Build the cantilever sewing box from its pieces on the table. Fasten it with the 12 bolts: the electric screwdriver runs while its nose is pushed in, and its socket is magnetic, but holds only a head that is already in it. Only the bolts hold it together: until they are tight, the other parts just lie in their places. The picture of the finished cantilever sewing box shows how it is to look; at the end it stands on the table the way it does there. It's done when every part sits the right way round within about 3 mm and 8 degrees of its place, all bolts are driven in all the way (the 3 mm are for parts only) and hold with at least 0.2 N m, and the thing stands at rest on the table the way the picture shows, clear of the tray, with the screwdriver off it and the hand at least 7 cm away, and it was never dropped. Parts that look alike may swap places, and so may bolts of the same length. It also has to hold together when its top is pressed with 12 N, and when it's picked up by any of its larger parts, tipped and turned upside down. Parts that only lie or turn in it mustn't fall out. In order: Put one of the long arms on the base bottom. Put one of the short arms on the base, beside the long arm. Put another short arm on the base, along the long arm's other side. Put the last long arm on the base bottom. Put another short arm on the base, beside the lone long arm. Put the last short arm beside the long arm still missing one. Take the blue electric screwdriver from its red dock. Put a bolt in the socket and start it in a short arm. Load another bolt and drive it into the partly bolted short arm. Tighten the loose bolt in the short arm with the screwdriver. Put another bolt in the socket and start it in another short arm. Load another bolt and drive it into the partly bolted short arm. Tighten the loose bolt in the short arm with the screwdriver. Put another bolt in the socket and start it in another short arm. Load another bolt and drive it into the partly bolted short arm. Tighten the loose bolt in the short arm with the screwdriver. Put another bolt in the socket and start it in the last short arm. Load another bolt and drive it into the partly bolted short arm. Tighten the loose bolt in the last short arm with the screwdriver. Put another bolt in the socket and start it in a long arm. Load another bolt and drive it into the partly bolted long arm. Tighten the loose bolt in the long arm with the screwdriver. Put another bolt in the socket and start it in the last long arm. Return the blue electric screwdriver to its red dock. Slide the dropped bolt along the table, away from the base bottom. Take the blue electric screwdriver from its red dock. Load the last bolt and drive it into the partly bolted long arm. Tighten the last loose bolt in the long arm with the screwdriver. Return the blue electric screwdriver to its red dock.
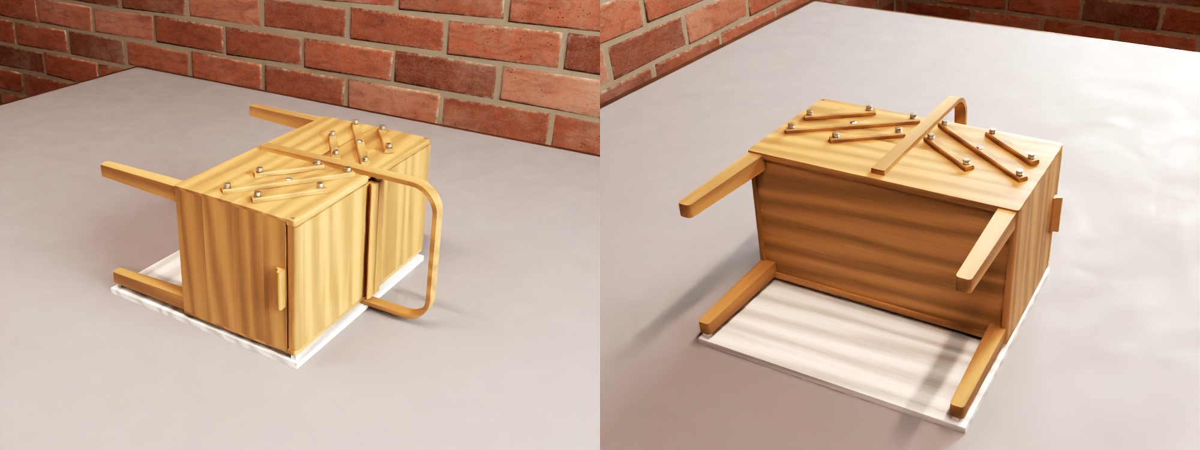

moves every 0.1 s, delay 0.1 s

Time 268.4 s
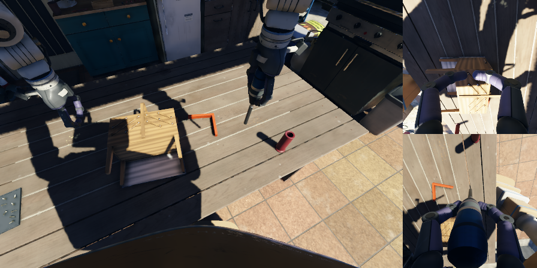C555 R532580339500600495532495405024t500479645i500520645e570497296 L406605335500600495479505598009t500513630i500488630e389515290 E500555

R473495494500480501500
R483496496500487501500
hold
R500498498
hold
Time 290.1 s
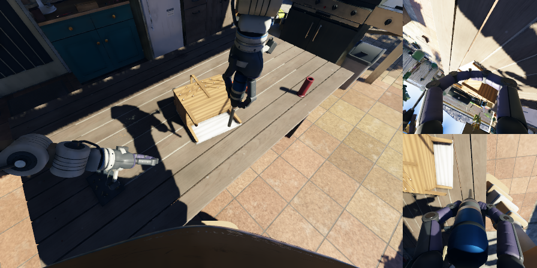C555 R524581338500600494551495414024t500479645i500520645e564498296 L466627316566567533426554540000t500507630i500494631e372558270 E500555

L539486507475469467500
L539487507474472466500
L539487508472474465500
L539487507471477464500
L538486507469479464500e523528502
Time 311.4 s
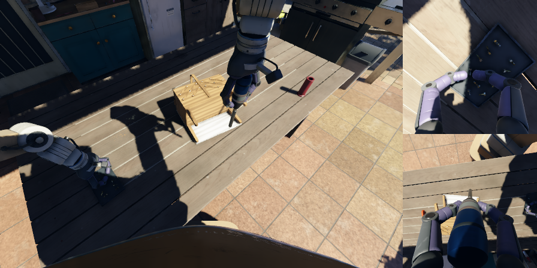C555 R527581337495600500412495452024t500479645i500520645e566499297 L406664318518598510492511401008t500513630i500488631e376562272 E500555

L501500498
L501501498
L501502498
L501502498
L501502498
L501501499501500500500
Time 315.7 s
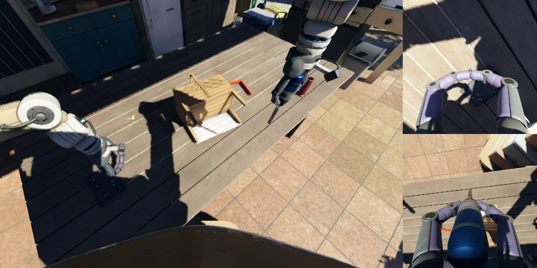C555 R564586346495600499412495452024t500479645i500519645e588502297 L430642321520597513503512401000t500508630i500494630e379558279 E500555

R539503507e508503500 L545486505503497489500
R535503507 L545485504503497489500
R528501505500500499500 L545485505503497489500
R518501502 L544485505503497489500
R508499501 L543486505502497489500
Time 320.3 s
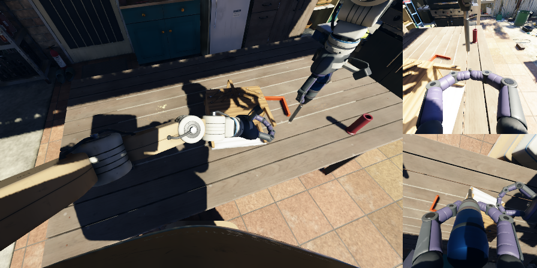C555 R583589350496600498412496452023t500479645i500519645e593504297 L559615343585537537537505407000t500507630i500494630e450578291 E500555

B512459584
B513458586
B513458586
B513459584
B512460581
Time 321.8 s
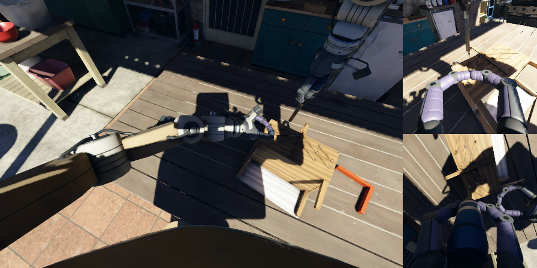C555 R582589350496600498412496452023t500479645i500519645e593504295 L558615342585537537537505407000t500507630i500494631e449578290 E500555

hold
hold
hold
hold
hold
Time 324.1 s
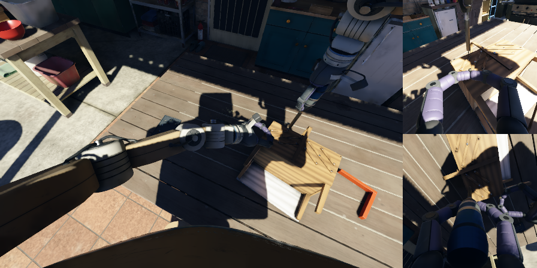C555 R585595348496600498412496452023t500479645i500519645e598508296 L559620340585537537537505407000t500507630i500494631e451581288 E500555

hold
hold
hold
hold
hold
hold
hold
hold
hold
hold
hold
hold
hold
hold
hold
hold
hold
hold
hold
hold
hold
hold
hold
hold
hold
hold
hold
hold
hold
hold
hold
hold
hold
hold
hold
hold
hold
hold
hold
Lt500496497
hold
Li500503499
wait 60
R499498498
R499499498
R499500498
R498500497
R498500497
hold
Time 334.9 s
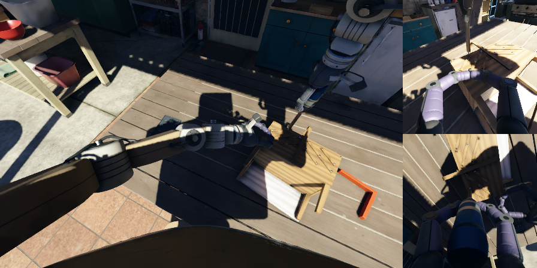C555 R585596348496600498412496452023t500479645i500519645e598508296 L559620340585537537537505407000t500507630i500494631e451581288 E500555

R499499498
hold
hold
R499497498
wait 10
R499498498
R499500497
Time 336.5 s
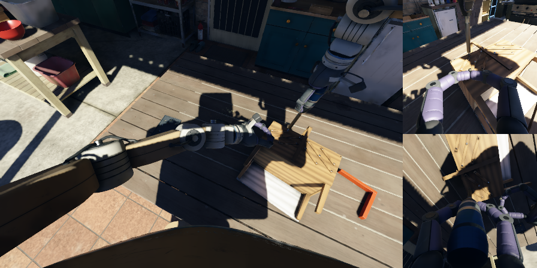C555 R585597348496600498412496452023t500479645i500519645e599509296 L559620340585537537537505407000t500507630i500494631e451581288 E500555

R499502496
hold
hold
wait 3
R499498498
R499495498
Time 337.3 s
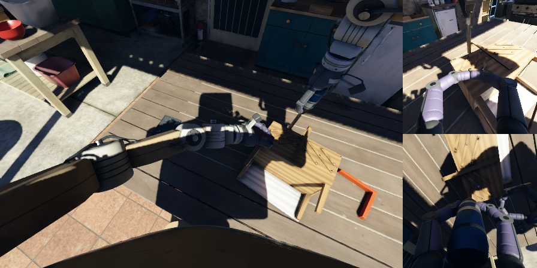C555 R585598347496600498412496452023t500479645i500519645e599509296 L559620340585537537537505407000t500507630i500494631e451581288 E500555

R498493499
R497492501
hold
hold
R499497498
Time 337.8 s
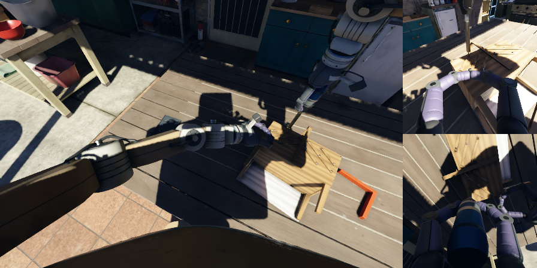C555 R584596348496600498412496452023t500479645i500519645e598508296 L559620340585537537537505407000t500507630i500494631e451581288 E500555

hold
hold
hold
hold
hold
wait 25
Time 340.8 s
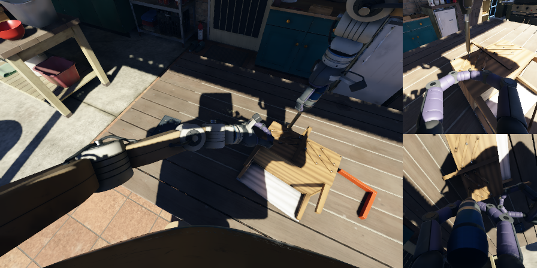C555 R584596348496600498412496452023t500479645i500519645e598508296 L559620340585537537537505407000t500507630i500494631e451581288 E500555

hold
hold
hold
hold
hold
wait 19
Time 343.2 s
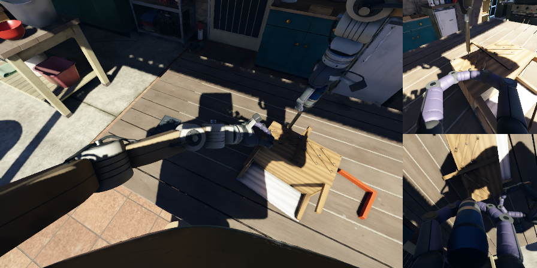C555 R584596348496600498412496452023t500479645i500519645e598508296 L559620340585537537537505407000t500507630i500494631e451581288 E500555

hold
hold
hold
hold
hold
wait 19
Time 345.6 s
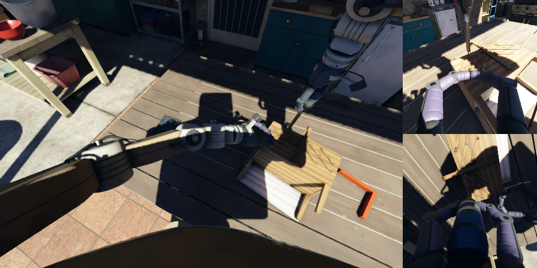C555 R584596348496600498412496452023t500479645i500519645e598508296 L559620340585537537537505407000t500507630i500494631e451581288 E500555

hold
hold
hold
hold
hold
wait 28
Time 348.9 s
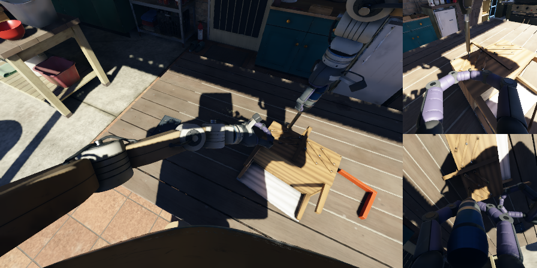C555 R584596348496600498412496452023t500479645i500519645e598508296 L559620340585537537537505407000t500507630i500494631e451581288 E500555

hold
hold
hold
hold
hold
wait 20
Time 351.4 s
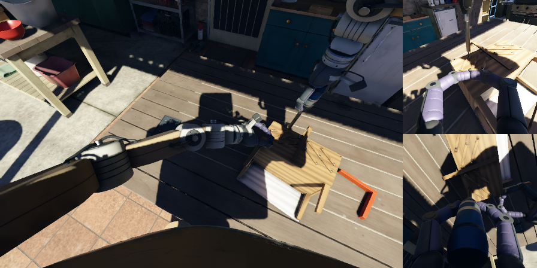C555 R584596348496600498412496452023t500479645i500519645e598508296 L559620340585537537537505407000t500507630i500494631e451581288 E500555

hold
hold
hold
hold
hold
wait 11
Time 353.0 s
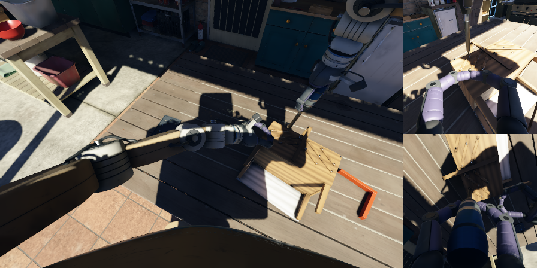C555 R584596348496600498412496452023t500479645i500519645e598508296 L559620340585537537537505407000t500507630i500494631e451581288 E500555

hold
hold
hold
hold
hold
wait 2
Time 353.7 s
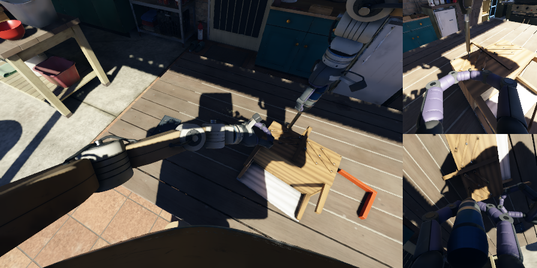C555 R584596348496600498412496452023t500479645i500519645e598508296 L559620340585537537537505407000t500507630i500494631e451581288 E500555

hold
hold
hold
hold
hold
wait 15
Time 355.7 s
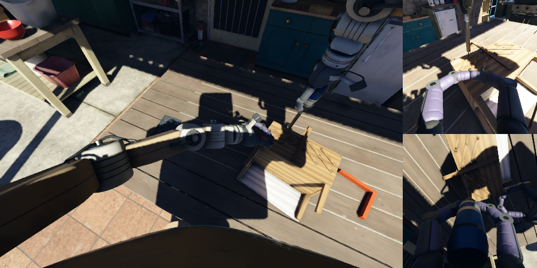C555 R584596348496600498412496452023t500479645i500519645e598508296 L559620340585537537537505407000t500507630i500494631e451581288 E500555

hold
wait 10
R499498498
R500499498
hold
R500499498
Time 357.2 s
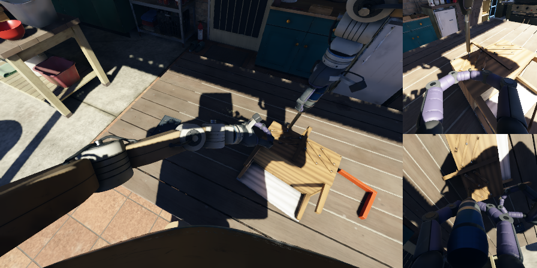C555 R585596348496600498412496452023t500479645i500519645e599508296 L559620340585537537537505407000t500507630i500494631e451581288 E500555

R499499498
hold
R499498498
hold
hold
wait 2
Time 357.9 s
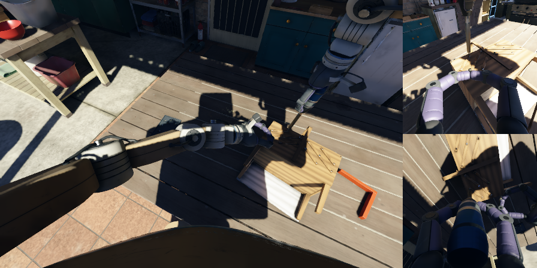C555 R585597348496600498412496452023t500479645i500519645e599509296 L559620340585537537537505407000t500507630i500494631e451581288 E500555

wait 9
R499499498
R498502498
hold
hold
hold
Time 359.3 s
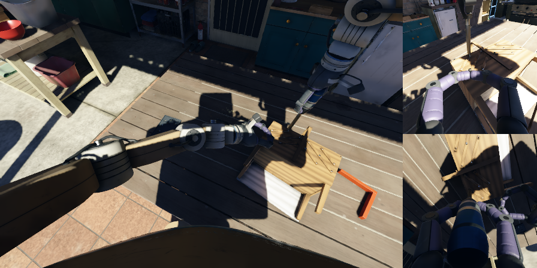C555 R585598348496600498412496452023t500479645i500519645e599509296 L559620340585537537537505407000t500507630i500494631e451581288 E500555

R499498498
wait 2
R499499498
hold
R499499499
hold
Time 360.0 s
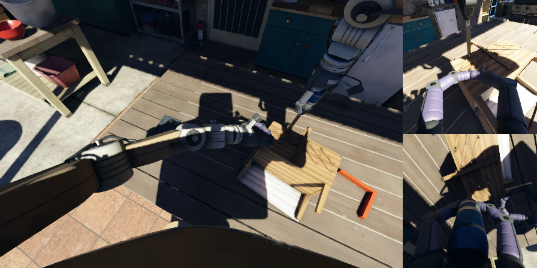C555 R585599347496600498412496452023t500479645i500519645e599510297 L559620340585537537537505407000t500507630i500494631e451581288 E500555

hold
R499498498
R499498497
R499498496
R498497497
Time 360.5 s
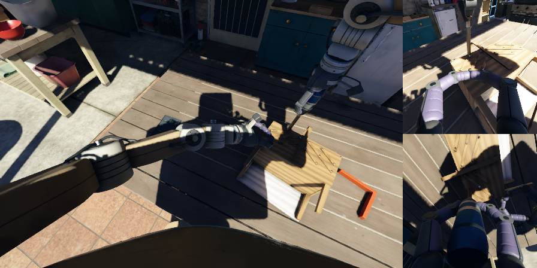C555 R585599347496600498412496452023t500479645i500519645e599510296 L559620340585537537537505407000t500507630i500494631e451581288 E500555

R497497498
R497498499
R498498499
hold
R500498499
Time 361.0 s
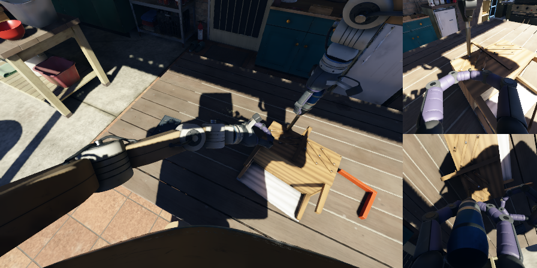C555 R584599347496600498412496452023t500479645i500519645e599510297 L559620340585537537537505407000t500507630i500494631e451581288 E500555

hold
R499498498
R499499498
R499501498
R499502498
R499502498
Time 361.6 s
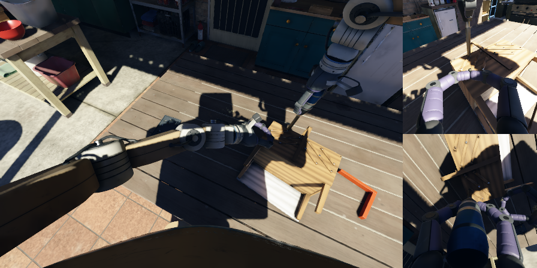C555 R585600348496600498412496452023t500479645i500519645e599510297 L559620340585537537537505407000t500507630i500494631e451581288 E500555

R499502498
R499502498
R499502498
hold
hold
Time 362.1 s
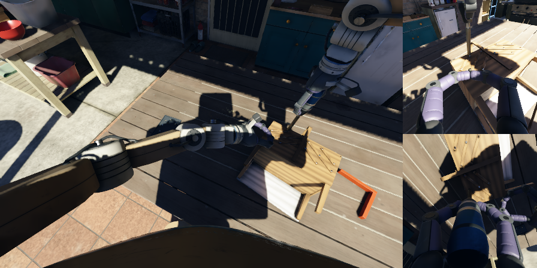C555 R585600348496600498412496452023t500479645i500519645e599511297 L559620340585537537537505407000t500507630i500494631e451581288 E500555

hold
hold
hold
hold
hold
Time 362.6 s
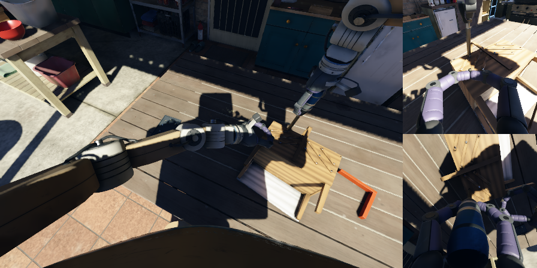C555 R585600348497600498412496452023t500479645i500519645e599511297 L559620340585537537537505407000t500507630i500494631e451581288 E500555

hold
hold
R499499499
R499498499
hold
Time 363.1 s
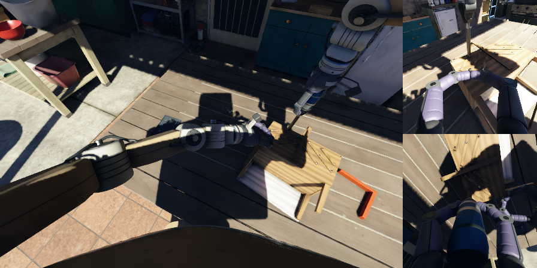C555 R585600348496600498412496452023t500479645i500519645e599511297 L559620340585537537537505407000t500507630i500494631e451581288 E500555

hold
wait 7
R499499498
R499495498
R499490498
R498482499
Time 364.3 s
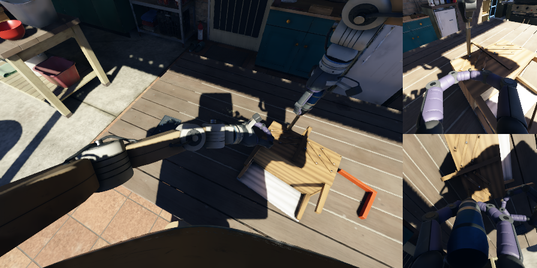C555 R585599348496600498412496452023t500479645i500519645e599510297 L559620340585537537537505407000t500507630i500494631e451581288 E500555

R498474498 L498498498
R496466498 L495498498
R493459497 L490498497
R478465495 L476499495
R460479492500501500500 L460499492
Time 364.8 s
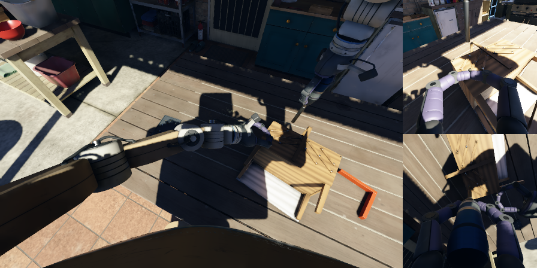C555 R583584347496600498412496452023t500479645i500519645e595502294 L557620339585537537538505407000t500507630i500494631e446583288 E500555

R449490490e476493503 L453498490501499497500e450514496
R446494488500500501500e474492503 L454497490502497494500
R448497488 L462496490504496492500t500498499i500505496
R449498488 L468495491506494489500i500505497
R449499489 L472494493507493486500i500505497
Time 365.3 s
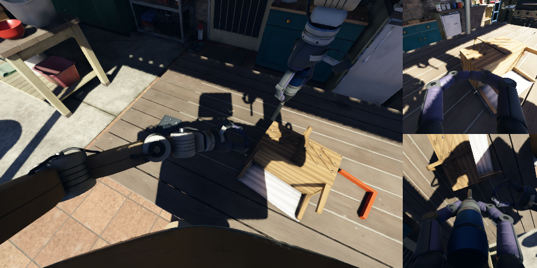C555 R560580343496600499412496453023t500479645i500519645e587498295 L537619336586530541542506409000t500506629i500495631e426589284 E500555

R448499490501500501500 L473494494507493484500
R451498491 L475493496507494485500
R453498490e465500500 L477494497506495488500
R463499492500500501500e470497497 L485495500504496492500
R474499494 L493497502503498494500
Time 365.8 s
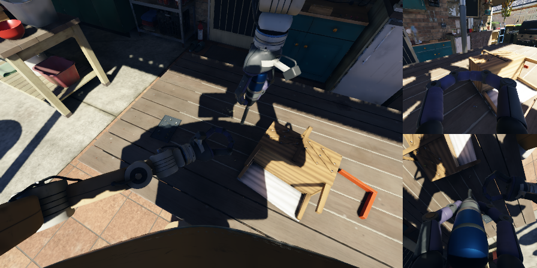C555 R532580338495600499412496453023t500479645i500519645e567498297 L523616334585504553553504415000t500506629i500495630e415598269 E500555

R488498497 L502497504
R497499498 L509497505501499498500
L512497506
L511498505
L506498503
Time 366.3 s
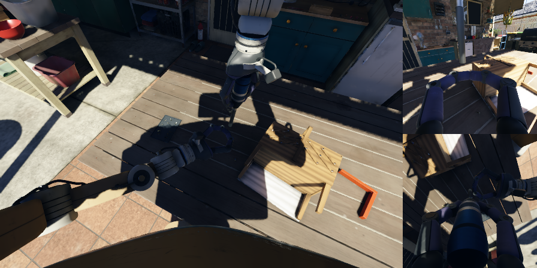C555 R527581338495600499412495453023t500479645i500519645e564498297 L525615337584498555555503416000t500506629i500495630e420598270 E500555

L502498500
hold
hold
hold
hold
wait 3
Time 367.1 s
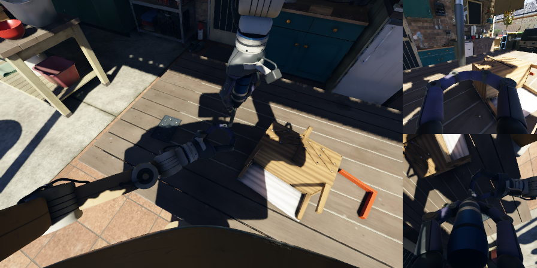C555 R527581338494600499412495453023t500479645i500519645e565498297 L526615337584499555555503416000t500506629i500495630e421598270 E500555

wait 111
L496499497
L489500493e489498500
L480502488501500502500
L471503484504500505500
L467503485507501509500
L471501490511501514500
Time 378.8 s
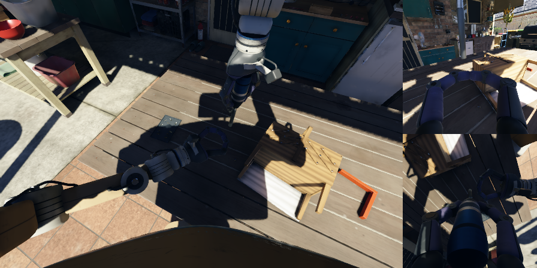C555 R527581338494600499412495453023t500479645i500519645e565498297 L518616333584501555555507417000t500506629i500495630e412597268 E500555

L478499496513502516500
L484498500512502516500
L487498502511502515500
L488498501511503515500
L488498500511504515500
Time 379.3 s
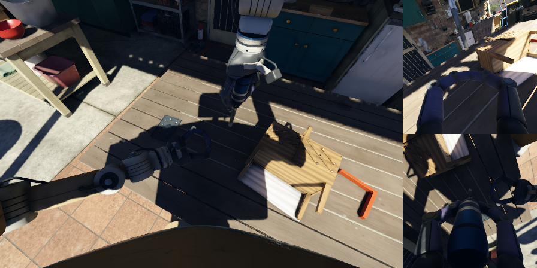C555 R527581338495600499412495453023t500479645i500519645e565498297 L507615332583512554547537420000t500506629i500495630e400591269 E500555

L488497501511504515500
L488498502510504514500e489483511
L488498502510504514500
L488498501510505514500
L488498501510505515500
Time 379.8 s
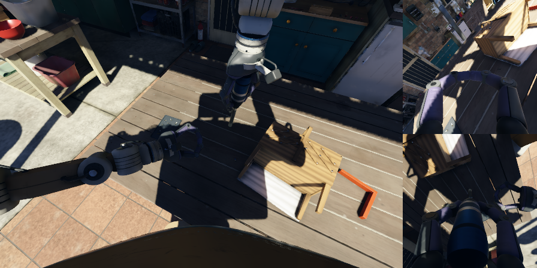C555 R527581338495600499412495453023t500479645i500519645e565498297 L500614333582523551528562427000t500506629i500495630e393584273 E500555

L489498501510506515500
L489498501510506515500
L489499501510507514500
L489499501509507514500
L488498501509507514500
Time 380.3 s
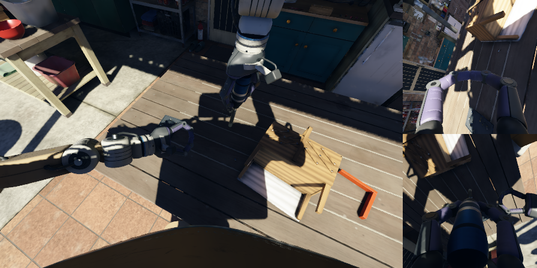C555 R527581338495600499412495453023t500479645i500519645e565498297 L494614333580536548502579439000t500506629i500495630e388576277 E500555

L488498501509508514500
L489498500509508514500
L489498500509508514500
L489498501509509514500
L489498501508510514500e498481511
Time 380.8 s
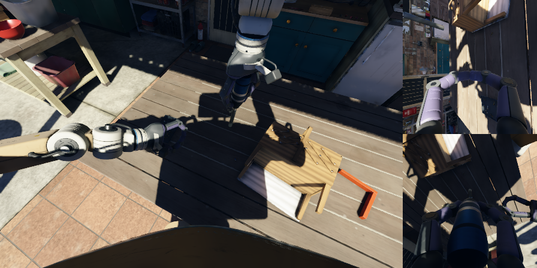C555 R527581338495600499412495453023t500479645i500519645e565498297 L488613334575549544471585456000t500506629i500495630e385567281 E500555

L489498501508510514500
L489498501508510514500
L489498500508511513500
L490498500507511513500
L489498501507511513500
